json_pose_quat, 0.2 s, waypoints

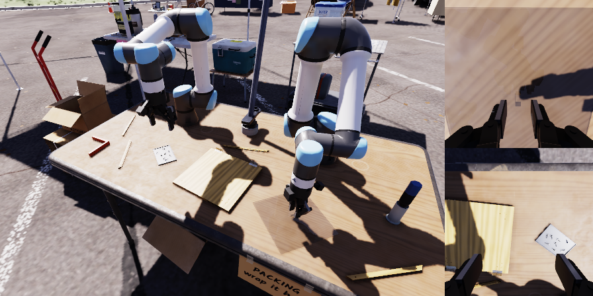R 537 -165 296, 1 1 -100, 0 -100 -1, 85. L 503 392 51, 0 0 -100, 69 72 0, 30. Camera 1122 430 773, -70 -39 -60, -47 88 -3
{"right": {"position": [0.537, -0.165, 0.296], "rotation": [0.004, -1.000, 0.000, -0.003], "gripper": 0.085}, "left": {"position": [0.503, 0.392, 0.051], "rotation": [0.001, 0.374, 0.927, -0.001], "gripper": 0.030}}

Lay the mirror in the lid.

{"left": {"position": [0.503, 0.392, 0.037]}}
